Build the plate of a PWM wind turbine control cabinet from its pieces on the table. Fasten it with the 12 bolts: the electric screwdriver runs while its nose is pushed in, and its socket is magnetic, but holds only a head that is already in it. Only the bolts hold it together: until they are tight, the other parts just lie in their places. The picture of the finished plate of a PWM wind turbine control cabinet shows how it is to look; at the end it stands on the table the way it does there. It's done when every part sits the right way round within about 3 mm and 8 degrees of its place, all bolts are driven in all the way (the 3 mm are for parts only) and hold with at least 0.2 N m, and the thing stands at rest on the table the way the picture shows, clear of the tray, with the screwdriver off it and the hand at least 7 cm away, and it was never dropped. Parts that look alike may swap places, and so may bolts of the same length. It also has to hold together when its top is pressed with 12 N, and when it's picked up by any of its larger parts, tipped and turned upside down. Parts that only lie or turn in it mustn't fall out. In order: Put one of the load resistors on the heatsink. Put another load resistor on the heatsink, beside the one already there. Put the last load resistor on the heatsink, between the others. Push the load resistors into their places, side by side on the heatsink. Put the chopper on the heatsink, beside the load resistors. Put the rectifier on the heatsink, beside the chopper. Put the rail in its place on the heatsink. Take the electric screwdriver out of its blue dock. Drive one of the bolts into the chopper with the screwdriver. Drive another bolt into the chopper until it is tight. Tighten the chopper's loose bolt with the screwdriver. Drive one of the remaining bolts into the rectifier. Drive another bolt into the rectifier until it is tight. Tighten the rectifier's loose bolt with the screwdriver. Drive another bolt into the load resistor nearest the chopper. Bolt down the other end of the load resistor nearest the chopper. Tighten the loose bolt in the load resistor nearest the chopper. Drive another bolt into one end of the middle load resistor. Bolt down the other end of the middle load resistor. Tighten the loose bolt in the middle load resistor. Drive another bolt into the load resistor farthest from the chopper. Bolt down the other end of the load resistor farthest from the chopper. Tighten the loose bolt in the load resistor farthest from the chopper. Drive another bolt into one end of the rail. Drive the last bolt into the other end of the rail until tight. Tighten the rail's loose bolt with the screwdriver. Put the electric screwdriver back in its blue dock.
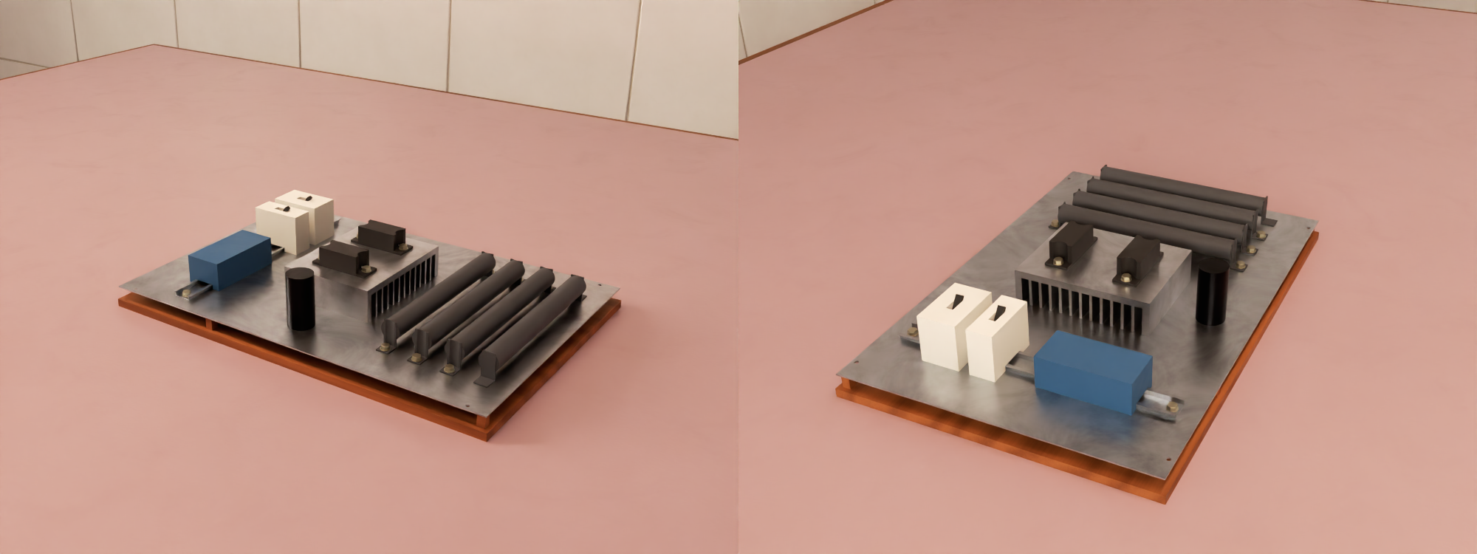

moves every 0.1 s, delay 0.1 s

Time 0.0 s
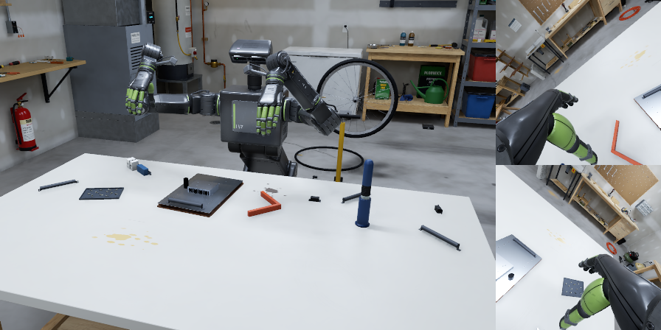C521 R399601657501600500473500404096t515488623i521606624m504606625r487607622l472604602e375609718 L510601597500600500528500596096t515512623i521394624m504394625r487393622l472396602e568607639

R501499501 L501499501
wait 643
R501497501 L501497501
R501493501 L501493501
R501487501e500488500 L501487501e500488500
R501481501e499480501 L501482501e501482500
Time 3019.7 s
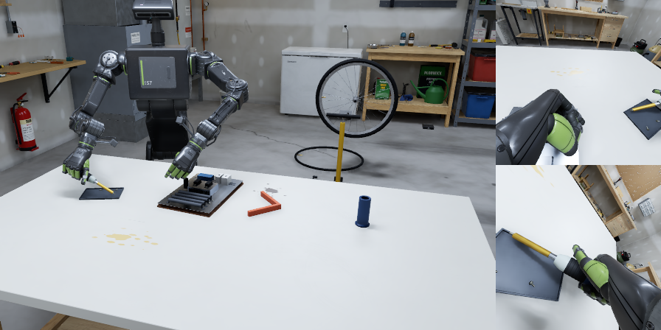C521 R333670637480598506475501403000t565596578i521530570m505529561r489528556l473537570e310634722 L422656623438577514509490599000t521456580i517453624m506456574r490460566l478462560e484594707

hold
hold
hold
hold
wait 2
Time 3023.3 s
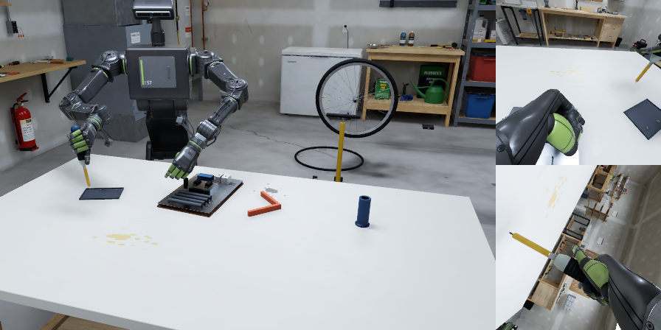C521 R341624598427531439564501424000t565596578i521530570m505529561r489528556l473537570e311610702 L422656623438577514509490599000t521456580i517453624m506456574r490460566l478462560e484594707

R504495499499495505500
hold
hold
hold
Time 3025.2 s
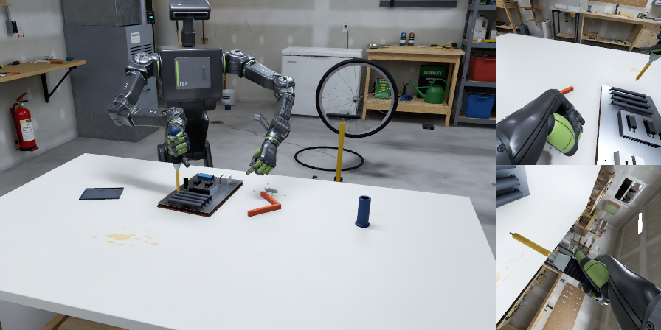C521 R434623586451526417587505450000t565596578i521530570m505529561r489528556l473537570e372609677 L503656634436577496481489598000t521456580i517453624m506456574r490460566l478462560e537594733

B504512515
hold
hold
hold
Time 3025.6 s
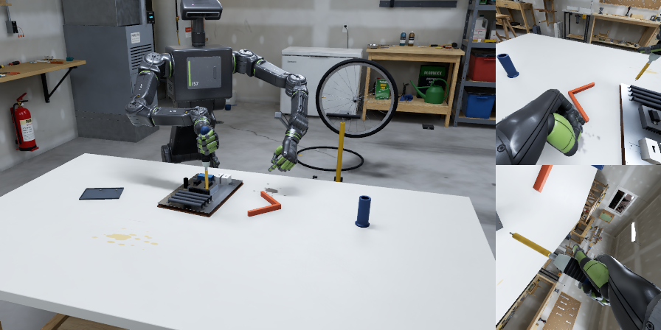C521 R453622587456526414589505455000t565596578i521530570m505529561r489528556l473537570e385609675 L518656639437577492475490596000t521456580i517453624m506456574r490460566l478462560e547593740

hold
hold
hold
hold
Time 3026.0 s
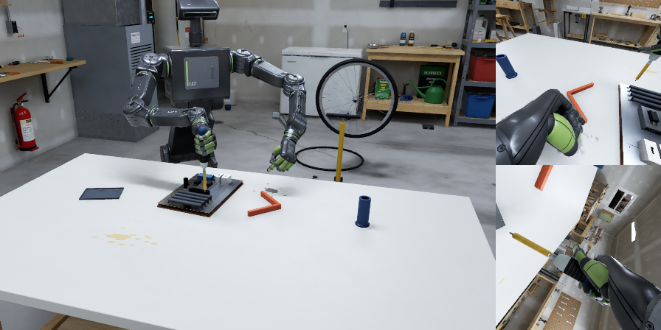C521 R452623587456526414589505456000t565596578i521530570m505529561r489528556l473537570e385609675 L518656639437577492475490596000t521456580i517453624m506456574r490460566l478462560e547594740

hold
hold
hold
hold
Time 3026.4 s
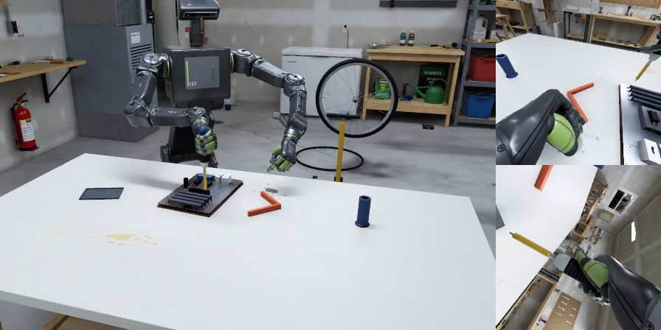C521 R452623587456526414589505456000t565596578i521530570m505529561r489528556l473537570e385609675 L518656639437577492475490596000t521456580i517453624m506456574r490460566l478462560e547594740

hold
hold
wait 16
R500499502
R500500503
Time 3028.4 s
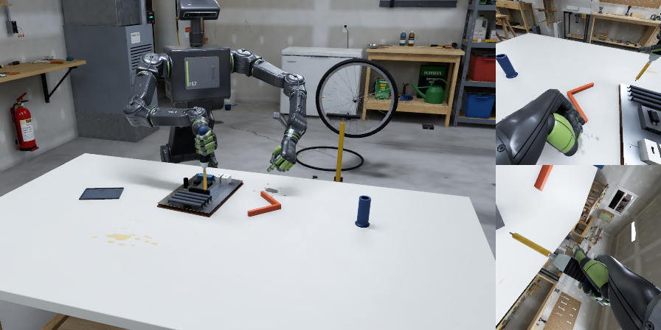C521 R452623587456526414589505456000t565596578i521530570m505529561r489528556l473537570e385609675 L518656639437577492475490596000t521456580i517453624m506456574r490460566l478462560e547594740

R501505504
R501515504500501500500
R501521503
R500518502501501500500
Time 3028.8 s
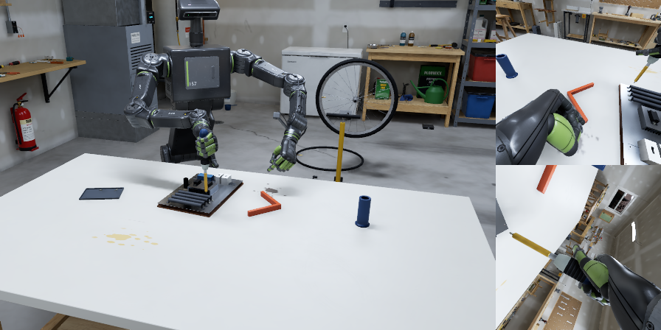C521 R452626588455526414589505455000t565596578i521530570m505529561r489528556l473537570e386611676 L518656639437577492475490596000t521456580i517453624m506456574r490460566l478462560e547594740

R500513502
R500509502
R500505501
R499502501
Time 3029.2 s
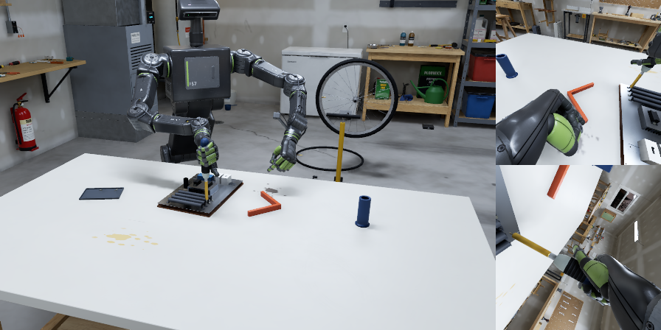C521 R453633588455526415589505454000t565596578i521530570m505529561r489528556l473537570e388614677 L518656639437577492475490596000t521456580i517453624m506456574r490460566l478462560e547594740

hold
hold
hold
hold
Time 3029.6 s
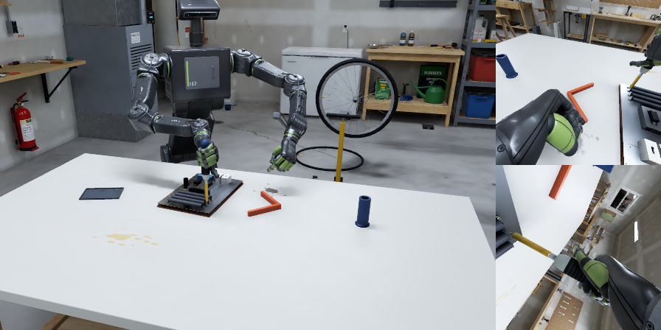C521 R453634588455526415589505454000t565596578i521530570m505529561r489528556l473537570e388614677 L518656639437577492475490596000t521456580i517453624m506456574r490460566l478462560e547594740

hold
hold
hold
hold
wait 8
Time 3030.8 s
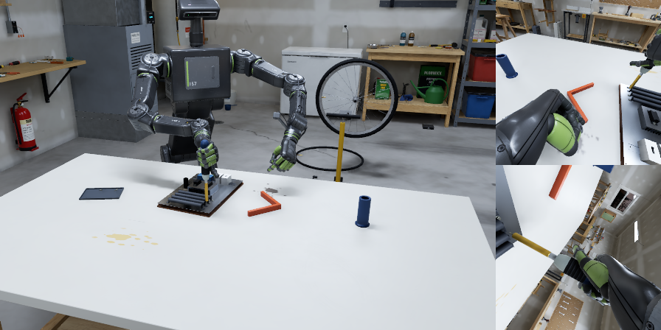C521 R453634588455526415589505454000t565596578i521530570m505529561r489528556l473537570e388614677 L518656639437577492475490596000t521456580i517453624m506456574r490460566l478462560e547594740

hold
hold
hold
hold
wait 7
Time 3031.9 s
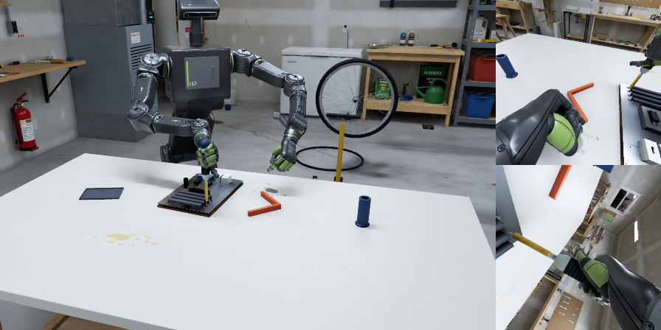C521 R453634588455526415589505454000t565596578i521530570m505529561r489528556l473537570e388614677 L518656639437577492475490596000t521456580i517453624m506456574r490460566l478462560e547594740

hold
hold
hold
hold
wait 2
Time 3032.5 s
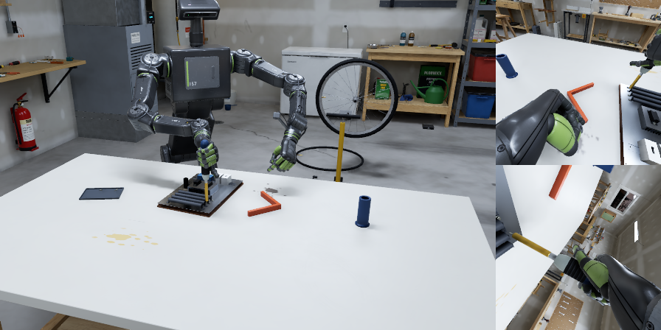C521 R453634588455526415589505454000t565596578i521530570m505529561r489528556l473537570e388614677 L518656639437577492475490596000t521456580i517453624m506456574r490460566l478462560e547594740

hold
hold
hold
hold
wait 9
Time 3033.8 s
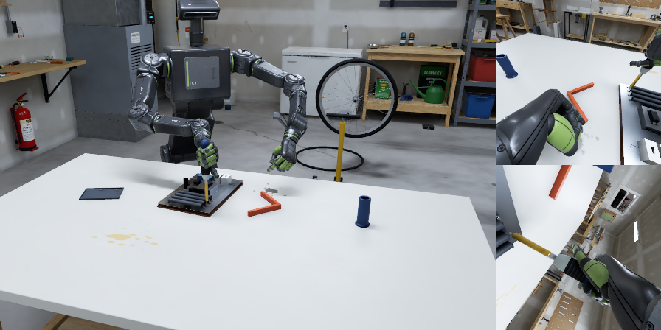C521 R453634588455526415589505454000t565596578i521530570m505529561r489528556l473537570e388614677 L518656639437577492475490596000t521456580i517453624m506456574r490460566l478462560e547594740

hold
hold
hold
hold
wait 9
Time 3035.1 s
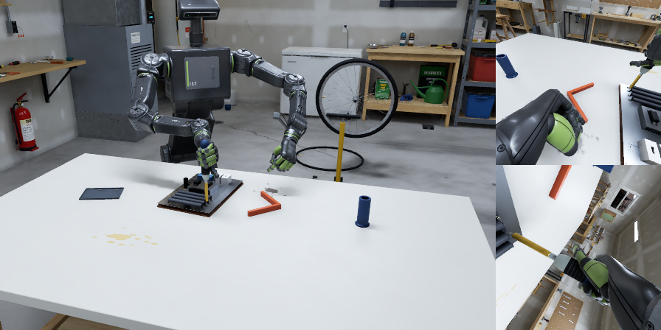C521 R453634588455526415589505454000t565596578i521530570m505529561r489528556l473537570e388614677 L518656639437577492475490596000t521456580i517453624m506456574r490460566l478462560e547594740

hold
hold
hold
hold
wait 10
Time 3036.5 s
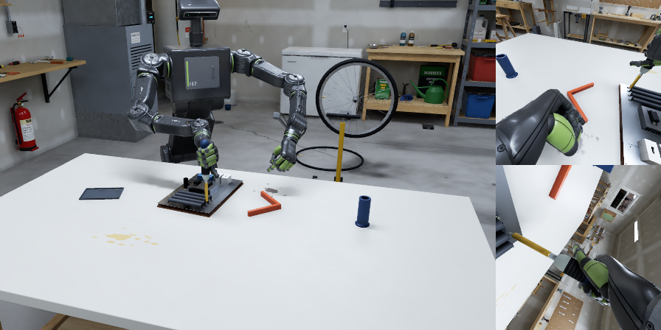C521 R453634588455526415589505454000t565596578i521530570m505529561r489528556l473537570e388614677 L518656639437577492475490596000t521456580i517453624m506456574r490460566l478462560e547594740

hold
hold
hold
hold
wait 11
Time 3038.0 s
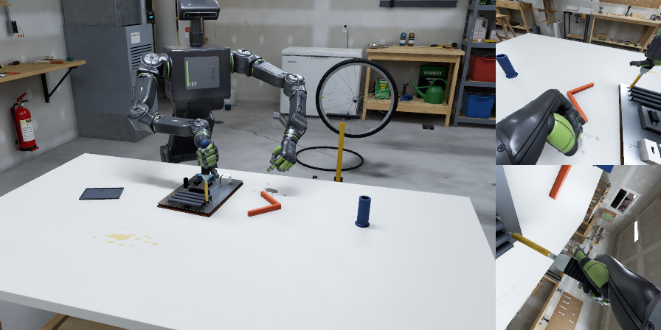C521 R453634588455526415589505454000t565596578i521530570m505529561r489528556l473537570e388614677 L518656639437577492475490596000t521456580i517453624m506456574r490460566l478462560e547594740

hold
hold
hold
hold
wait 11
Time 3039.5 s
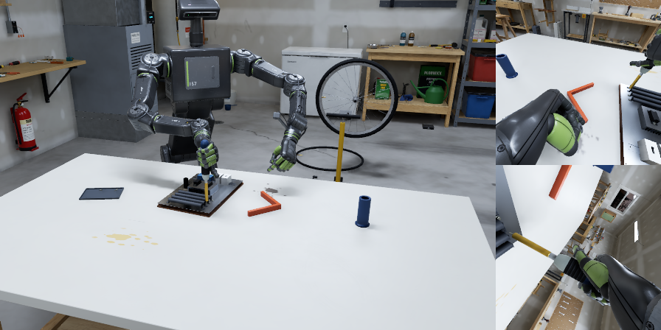C521 R453634588455526415589505454000t565596578i521530570m505529561r489528556l473537570e388614677 L518656639437577492475490596000t521456580i517453624m506456574r490460566l478462560e547594740

hold
hold
hold
hold
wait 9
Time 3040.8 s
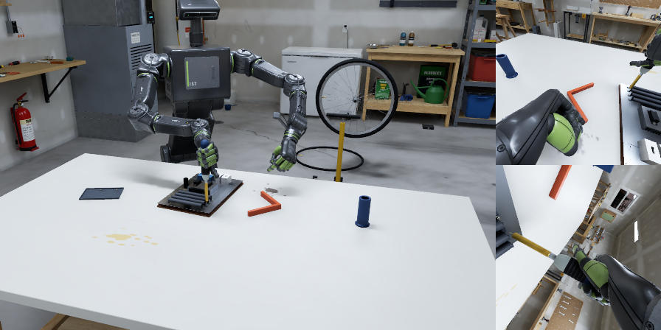C521 R453634588455526415589505454000t565596578i521530570m505529561r489528556l473537570e388614677 L518656639437577492475490596000t521456580i517453624m506456574r490460566l478462560e547594740

hold
hold
hold
hold
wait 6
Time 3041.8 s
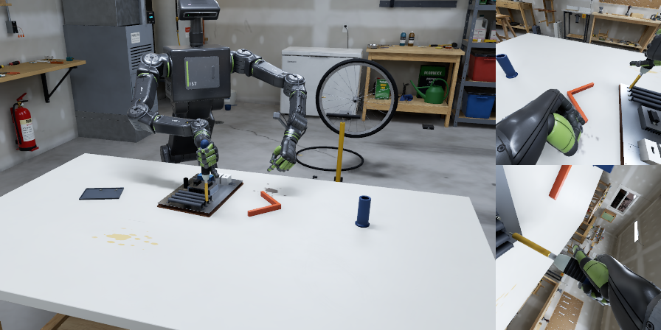C521 R453634588455526415589505454000t565596578i521530570m505529561r489528556l473537570e388614677 L518656639437577492475490596000t521456580i517453624m506456574r490460566l478462560e547594740

hold
hold
hold
hold
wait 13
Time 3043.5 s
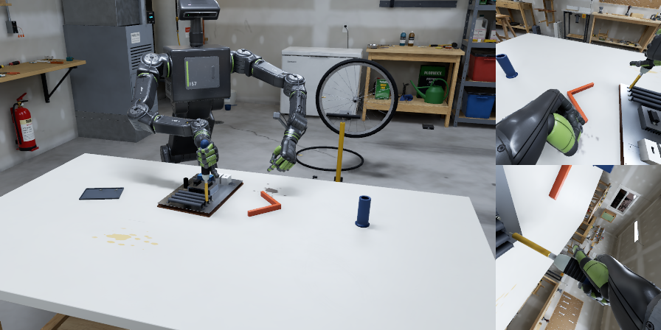C521 R453634588455526415589505454000t565596578i521530570m505529561r489528556l473537570e388614677 L518656639437577492475490596000t521456580i517453624m506456574r490460566l478462560e547594740

hold
hold
R499499501
R499503501
R499505501
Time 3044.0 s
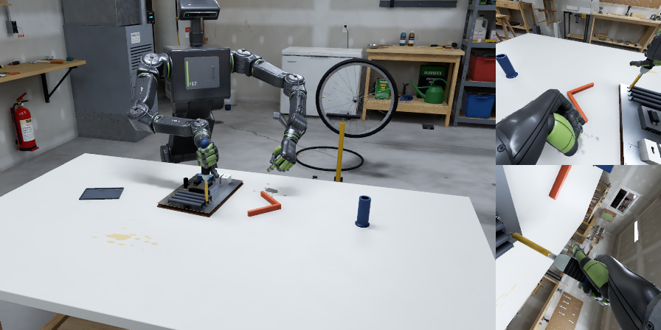C521 R453634588455526415589505454000t565596578i521530570m505529561r489528556l473537570e388614677 L518656639437577492475490596000t521456580i517453624m506456574r490460566l478462560e547594740

R500504501
R500502501
R499502501
hold
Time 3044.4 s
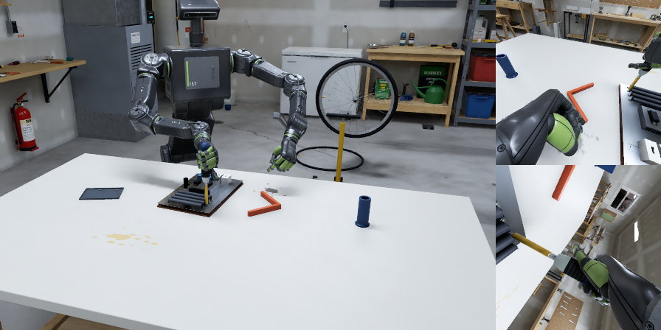C521 R453637588454526415589505454000t565596578i521530570m505529561r489528556l473537570e388615678 L518656639437577492475490596000t521456580i517453624m506456574r490460566l478462560e547594740

hold
hold
hold
hold
hold
R500499501
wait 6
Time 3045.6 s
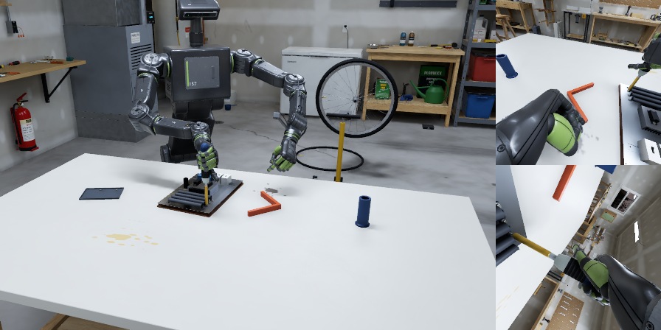C521 R453637588455526415589505454000t565596578i521530570m505529561r489528556l473537570e388615678 L518656639437577492475490596000t521456580i517453624m506456574r490460566l478462560e547594740

hold
hold
hold
hold
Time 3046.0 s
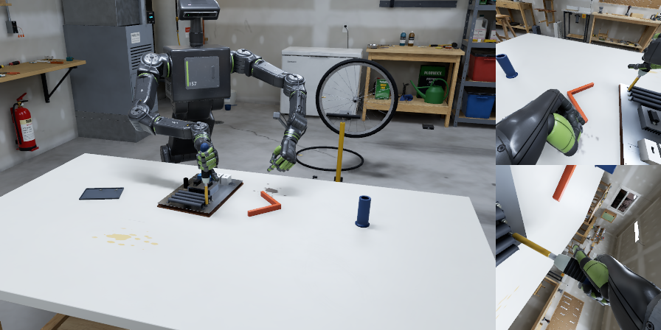C521 R453637588455526415589505454000t565596578i521530570m505529561r489528556l473537570e388615678 L518656639437577492475490596000t521456580i517453624m506456574r490460566l478462560e547594740

hold
hold
hold
hold
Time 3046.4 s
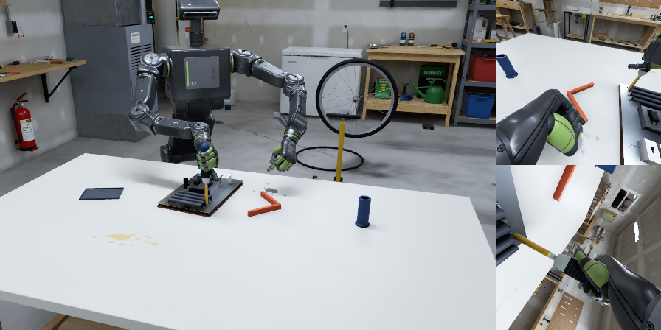C521 R453637588455526415589505454000t565596578i521530570m505529561r489528556l473537570e388615678 L518656639437577492475490596000t521456580i517453624m506456574r490460566l478462560e547594740

hold
R499497500
hold
R498497501
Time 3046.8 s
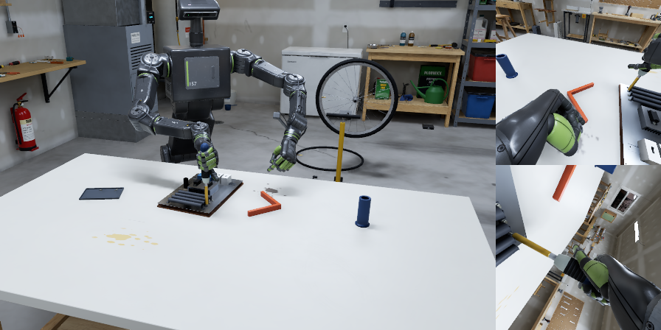C521 R453637588455527415589505454000t565596578i521530570m505529561r489528556l473537570e388615678 L518656639437577492475490596000t521456580i517453624m506456574r490460566l478462560e547594740

hold
hold
R499498501
hold
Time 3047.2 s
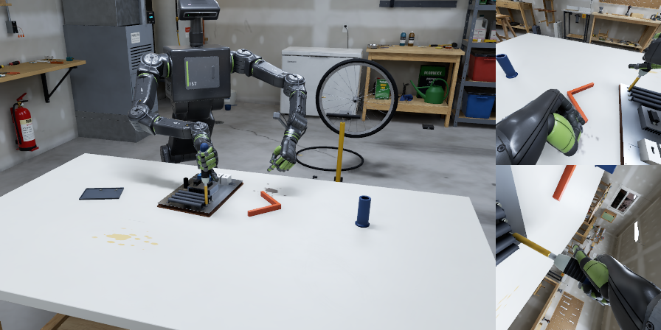C521 R452637588455526415589505454000t565596578i521530570m505529561r489528556l473537570e388615678 L518656639437577492475490596000t521456580i517453624m506456574r490460566l478462560e547594740

R499499501
hold
hold
R500498500
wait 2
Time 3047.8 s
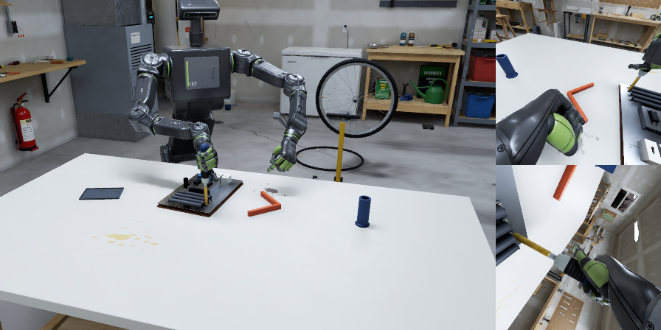C521 R452638588455526415589505454000t565596578i521530570m505529561r489528556l473537570e388615678 L518656639437577492475490596000t521456580i517453624m506456574r490460566l478462560e547594740

R500498502
R499497503
R499498503500500499500
R498498502
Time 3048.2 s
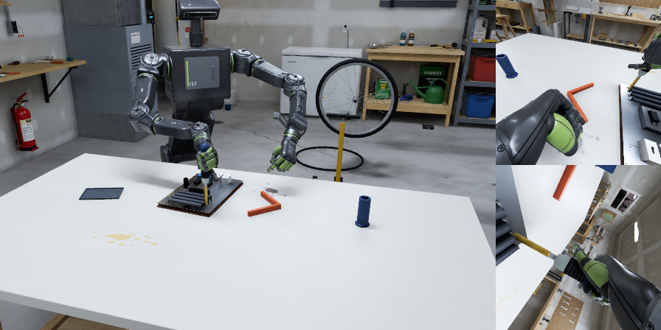C521 R452637588455526415589505454000t565596578i521530570m505529561r489528556l473537570e388615678 L518656639437577492475490596000t521456580i517453624m506456574r490460566l478462560e547594740

hold
R498499500
R499499500
hold
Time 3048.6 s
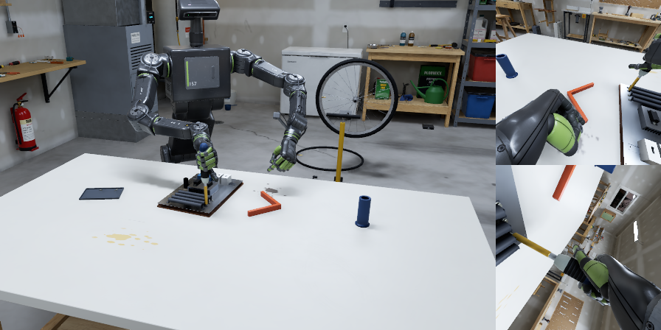C521 R452637588455526415589505454000t565597578i521530570m505529561r489528556l473537570e387615678 L518656639437577492475490596000t521456580i517453624m506456574r490460566l478462560e547594740

R500498501
hold
R500497501
hold
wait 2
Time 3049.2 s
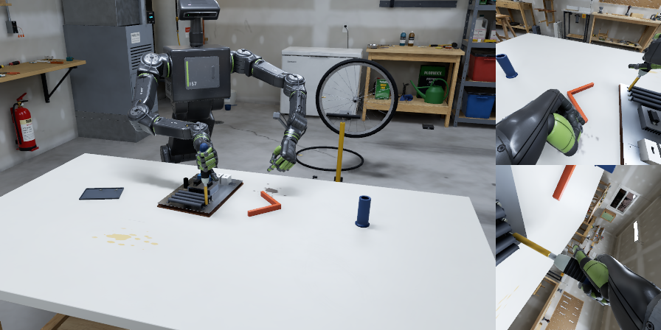C521 R452637588455526415589505454000t565596578i521530570m505529561r489528556l473537570e388615678 L518656639437577492475490596000t521456580i517453624m506456574r490460566l478462560e547594740

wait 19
R499498502
hold
hold
hold
hold
hold
hold
hold
hold
R500499502
R500500503
hold
hold
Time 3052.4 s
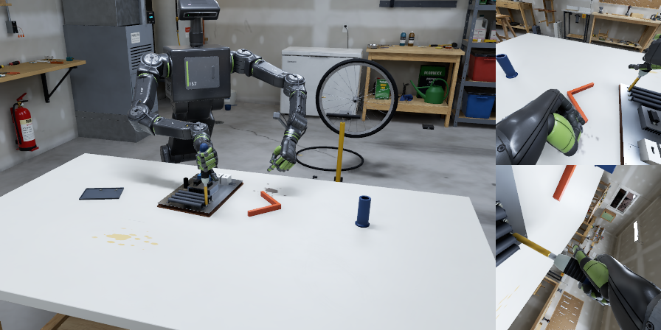C521 R452638588455526415589505454000t565596578i521530570m505529561r489528556l473537570e388616678 L518656639437577492475490596000t521456580i517453624m506456574r490460566l478462560e547594740

R500499501
hold
hold
hold
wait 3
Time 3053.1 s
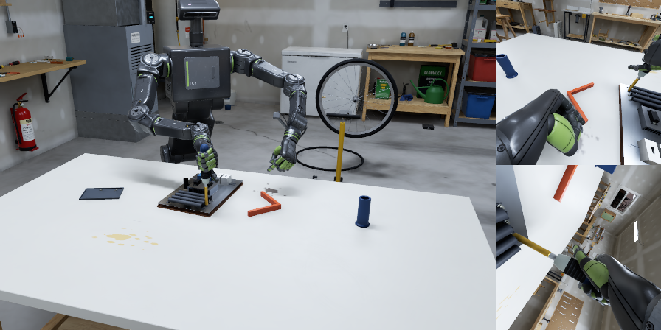C521 R452638588455526415589505454000t565596578i521530570m505529561r489528556l473537570e388616678 L518656639437577492475490596000t521456580i517453624m506456574r490460566l478462560e547594740

hold
hold
hold
hold
hold
hold
hold
hold
hold
hold
hold
hold
hold
hold
hold
hold
hold
hold
R499498500
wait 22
R499498502
hold
hold
hold
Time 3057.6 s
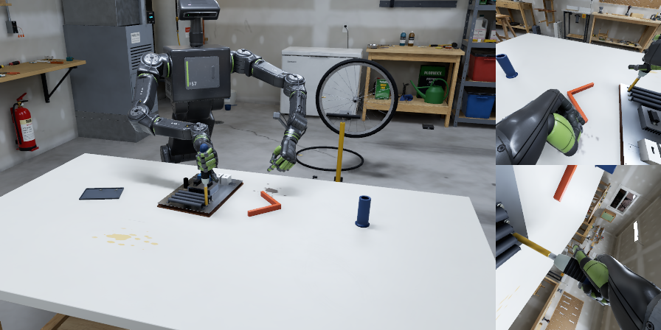C521 R452638588455526415589505454000t565596578i521530570m505529561r489528556l473537570e388616678 L518656639437577492475490596000t521456580i517453624m506456574r490460566l478462560e547594740

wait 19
R500499501
hold
R500500500
hold
hold
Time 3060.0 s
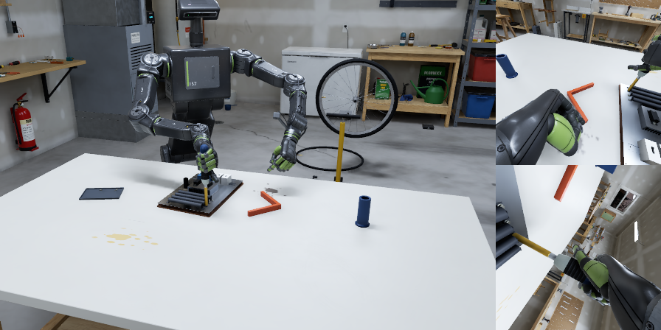C521 R452638588455526415589505454000t565596578i521530570m505529561r489528556l473537570e388616678 L518656639437577492475490596000t521456580i517453624m506456574r490460566l478462560e547594740

R500499501
hold
R500499502
hold
R499499503
hold
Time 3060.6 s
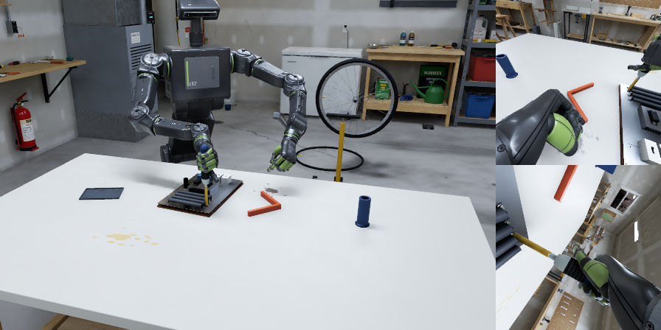C521 R452638588455526415589505454000t565596578i521530570m505529561r489528556l473537570e388616678 L518656639437577492475490596000t521456580i517453624m506456574r490460566l478462560e547594740

R498498501
hold
hold
R499498500
